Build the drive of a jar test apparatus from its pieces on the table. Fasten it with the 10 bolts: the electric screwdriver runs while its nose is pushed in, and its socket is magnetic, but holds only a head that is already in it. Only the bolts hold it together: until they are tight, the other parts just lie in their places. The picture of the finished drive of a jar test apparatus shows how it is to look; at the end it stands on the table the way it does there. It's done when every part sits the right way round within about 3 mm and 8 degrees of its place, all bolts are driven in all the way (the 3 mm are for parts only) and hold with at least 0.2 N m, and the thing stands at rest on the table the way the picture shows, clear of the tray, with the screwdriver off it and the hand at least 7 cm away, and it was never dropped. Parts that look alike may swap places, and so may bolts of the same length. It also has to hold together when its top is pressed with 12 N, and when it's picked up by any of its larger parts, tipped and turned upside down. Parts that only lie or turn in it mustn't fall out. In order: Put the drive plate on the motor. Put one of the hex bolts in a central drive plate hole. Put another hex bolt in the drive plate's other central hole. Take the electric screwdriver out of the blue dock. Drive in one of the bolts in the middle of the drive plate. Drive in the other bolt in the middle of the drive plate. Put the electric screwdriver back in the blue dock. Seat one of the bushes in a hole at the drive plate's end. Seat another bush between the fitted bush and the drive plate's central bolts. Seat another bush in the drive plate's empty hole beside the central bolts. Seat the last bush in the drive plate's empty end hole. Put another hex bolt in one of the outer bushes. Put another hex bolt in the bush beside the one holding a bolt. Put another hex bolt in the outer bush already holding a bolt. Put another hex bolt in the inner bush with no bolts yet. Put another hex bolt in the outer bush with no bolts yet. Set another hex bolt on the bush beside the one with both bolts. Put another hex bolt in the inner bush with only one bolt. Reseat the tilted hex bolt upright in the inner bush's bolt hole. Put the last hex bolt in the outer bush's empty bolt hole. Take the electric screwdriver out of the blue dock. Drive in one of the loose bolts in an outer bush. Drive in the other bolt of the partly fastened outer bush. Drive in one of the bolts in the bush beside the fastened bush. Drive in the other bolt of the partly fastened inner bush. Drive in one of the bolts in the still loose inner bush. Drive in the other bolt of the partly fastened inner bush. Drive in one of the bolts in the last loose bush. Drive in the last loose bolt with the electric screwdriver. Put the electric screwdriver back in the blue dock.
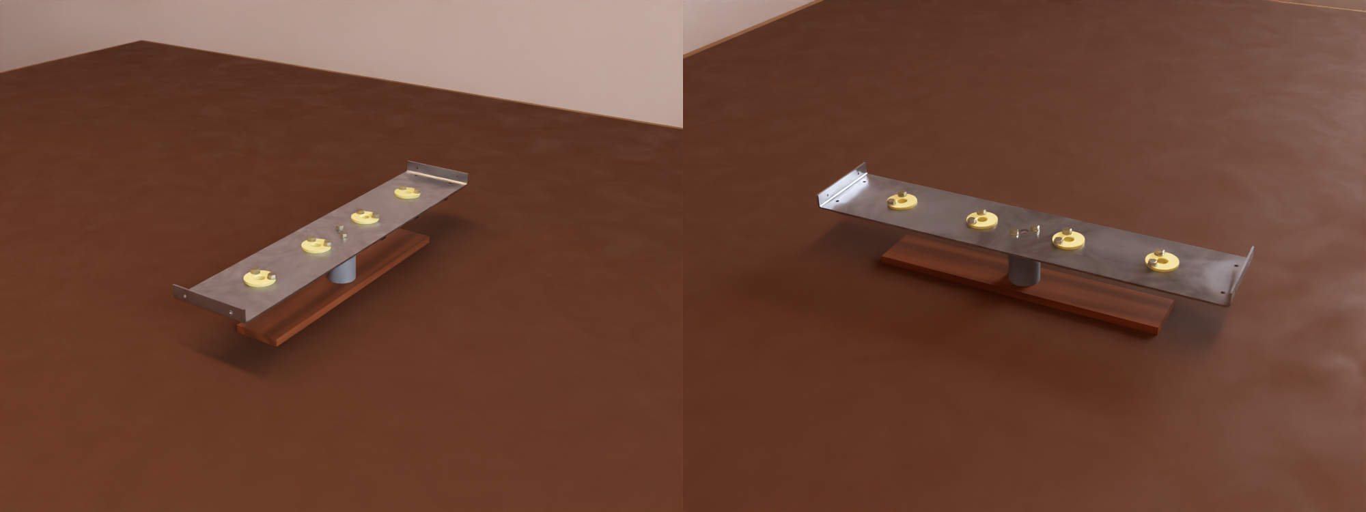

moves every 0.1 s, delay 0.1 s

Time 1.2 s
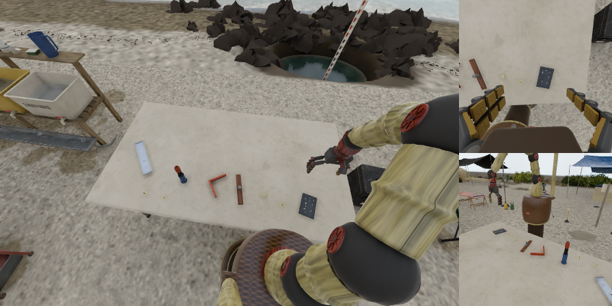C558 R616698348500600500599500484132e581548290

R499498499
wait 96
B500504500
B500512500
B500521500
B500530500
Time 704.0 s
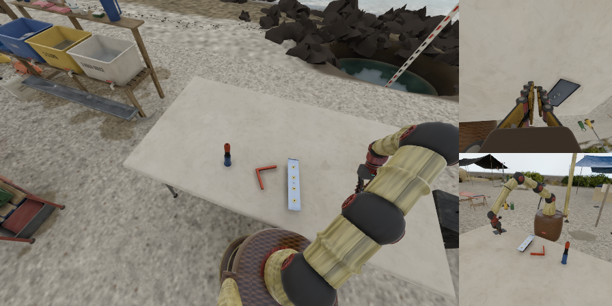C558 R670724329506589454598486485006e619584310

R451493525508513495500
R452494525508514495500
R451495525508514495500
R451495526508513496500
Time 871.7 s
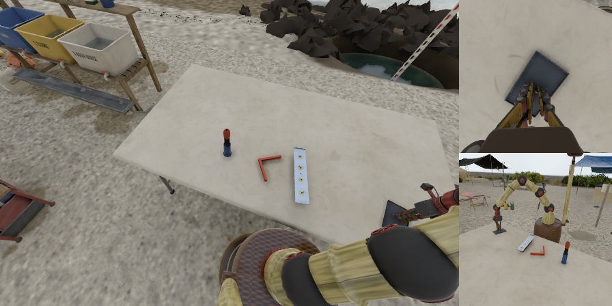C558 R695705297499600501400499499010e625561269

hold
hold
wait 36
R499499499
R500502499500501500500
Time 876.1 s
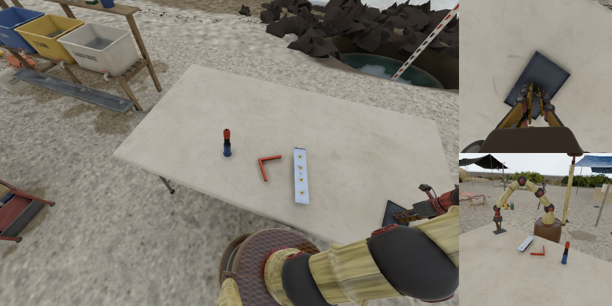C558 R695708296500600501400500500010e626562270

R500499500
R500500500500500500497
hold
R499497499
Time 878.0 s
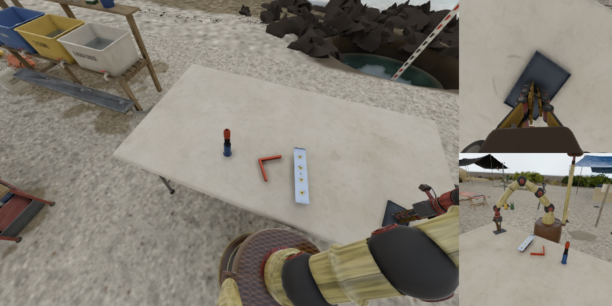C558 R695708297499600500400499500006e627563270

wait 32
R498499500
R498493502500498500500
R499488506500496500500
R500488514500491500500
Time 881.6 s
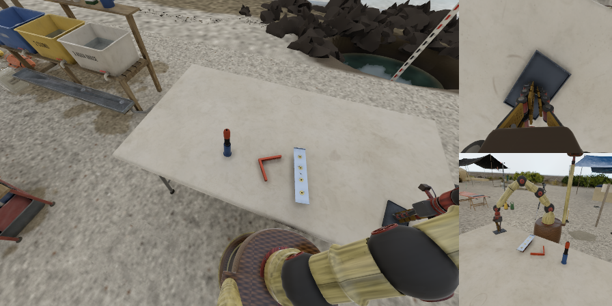C558 R695707297499600500400499499006e626562270

R501493520500486500500
R502497524500484500500
R502498524500483500500
R501499523500484500500
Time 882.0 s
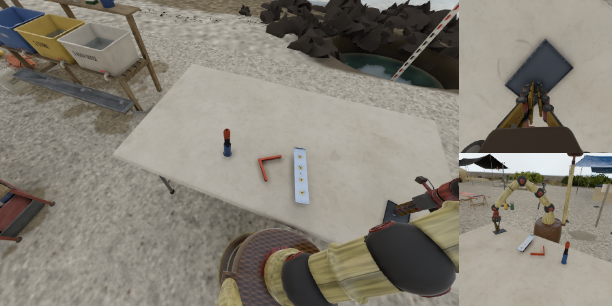C558 R696704305499600500402499481006e625563274

R501499521501485500500
R500500516501488500500
R500502511501492500500
R500503506500496500500
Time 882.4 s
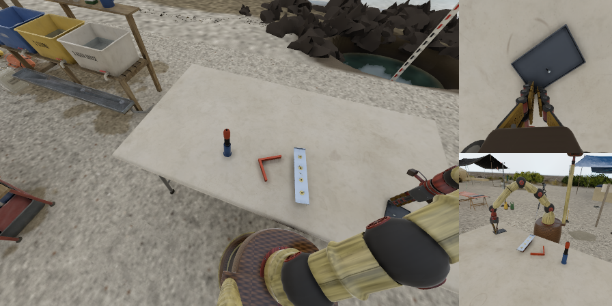C558 R696705314499600500408499460006e625565278

R500503501500498500500
R500501500
R499499499
hold
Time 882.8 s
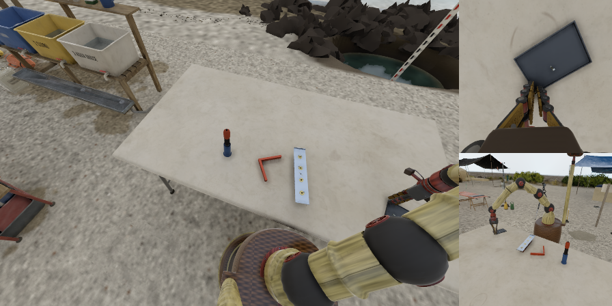C558 R697707316499600500410499456006e626567279

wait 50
R499498499
hold
hold
R499498499
hold
hold
hold
R499498499
hold
hold
hold
hold
hold
hold
hold
hold
hold
R499498499500500500514
R499498499500500500504
hold
hold
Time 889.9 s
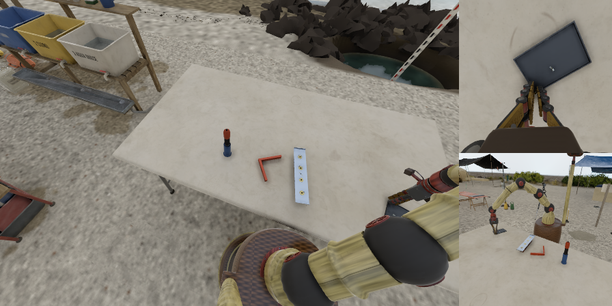C558 R696707315499600500410499456006e626567279

hold
hold
hold
hold
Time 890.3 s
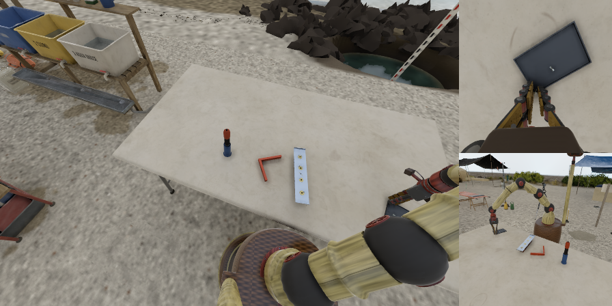C558 R696707315499600500410499456011e626567279

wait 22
R499498499500500500503
R499495500499501499500
R499492500496501498500
R498492500491502497500
R498495501487503495500
R498497501485504494500
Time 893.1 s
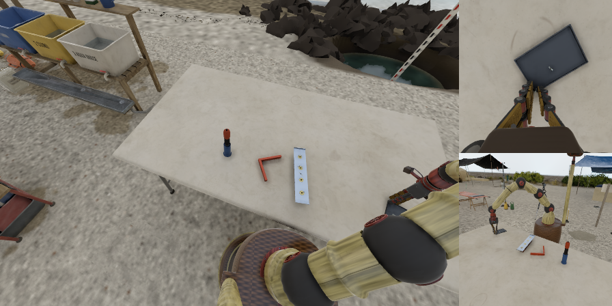C558 R696705316501600494409498458014e625566282

R498498501484505494500
R498498501484505493500
R499497501484504492500
R498497501484503493500
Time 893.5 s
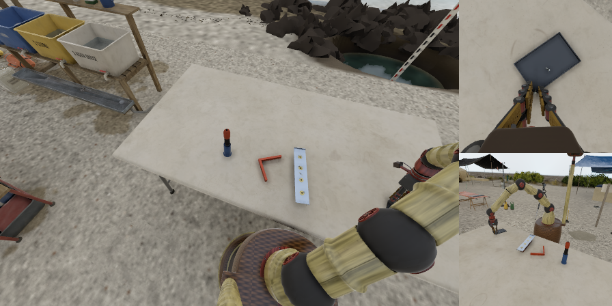C558 R696705316509595471407498465014e623570290

R498497502485503493500
R498500501488503494500
R499502501491502495500
R499503499
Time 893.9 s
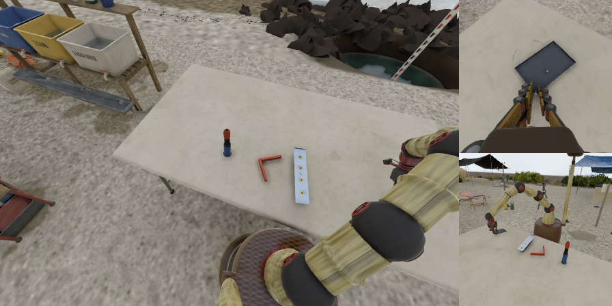C558 R696704316515586452405500469014e622576298

R499503499
hold
hold
hold
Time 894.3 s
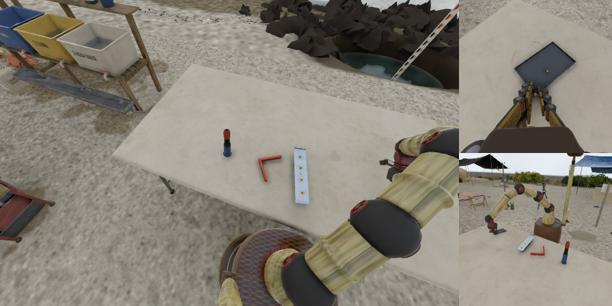C558 R696706316517584448405501470014e622579301

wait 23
R498499500500502500500
R498499500500504500500
R498499500500505500500
R499499499500505500500
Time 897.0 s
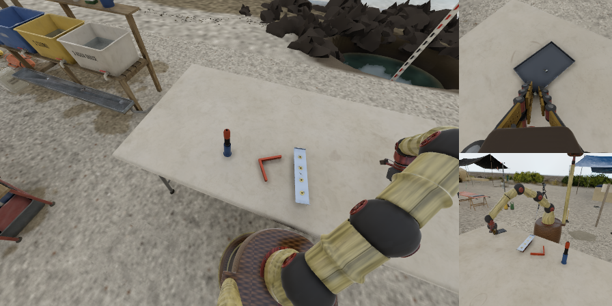C558 R696706316516584448404501473014e622579301

R499499499500504500500
hold
hold
hold
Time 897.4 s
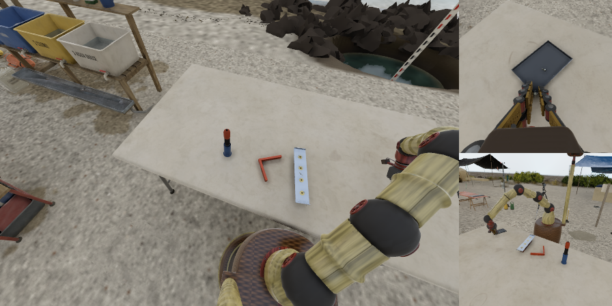C558 R696706316513584447402501478013e623581301

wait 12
R499499499500500500487
hold
hold
hold
hold
hold
hold
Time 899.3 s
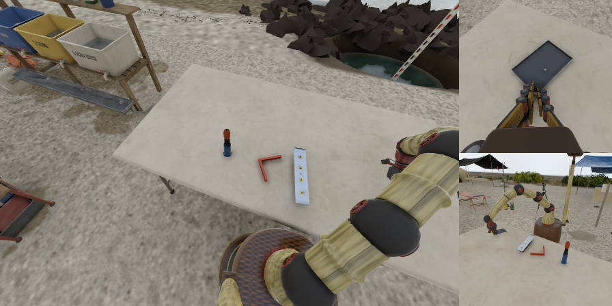C558 R696706316513584447402501478007e623581301

hold
hold
hold
hold
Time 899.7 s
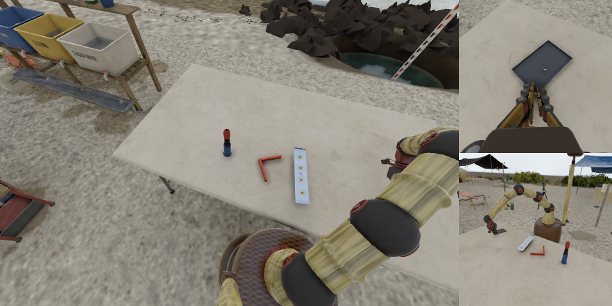C558 R696706316513584447402501478006e623581301

hold
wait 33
R498496499
R497488499
R492481501501498501500
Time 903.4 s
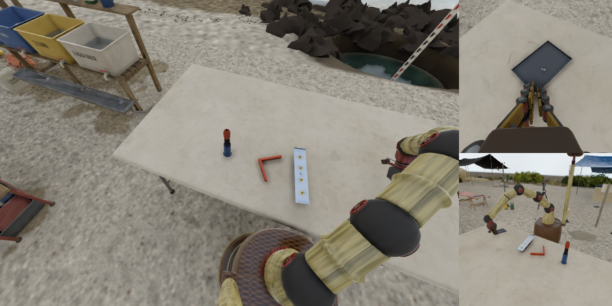C558 R695706316513584447402501478006e623580301

R481478504503495504500
R469481506504492506500
R459485508505491508500
R453489510506489509500e479473498
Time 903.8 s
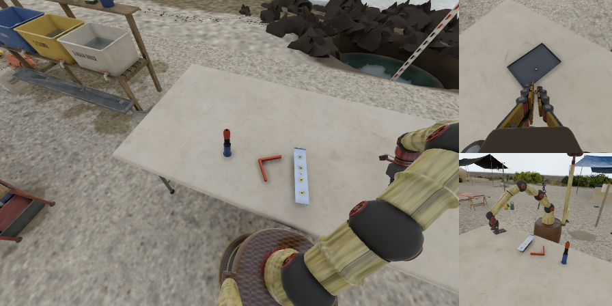C558 R686698318513587452405496469006e617571299

R449492510507488510500
R448492510507487510500
R446494510507486510500
R446492511508486509500
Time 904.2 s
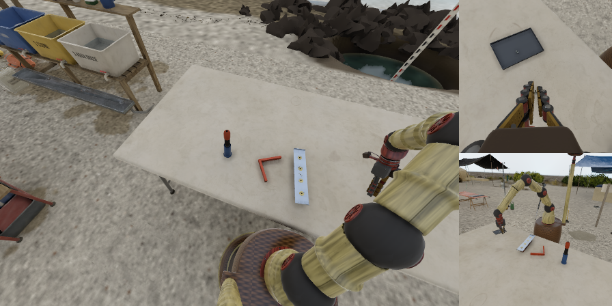C558 R665697323509592462414488451006e606560296

R446491512508486509500
R446491513508486509500
R446492514508485508500
R446492514508485507500
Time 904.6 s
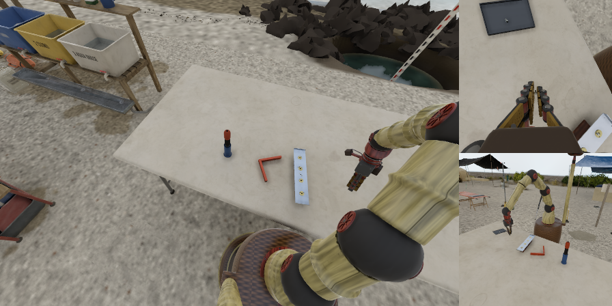C558 R642694328505596474428485432006e594550292

R446492512509485507500
R447492511509485507500
R448492510509486506500
R451494510508487505500
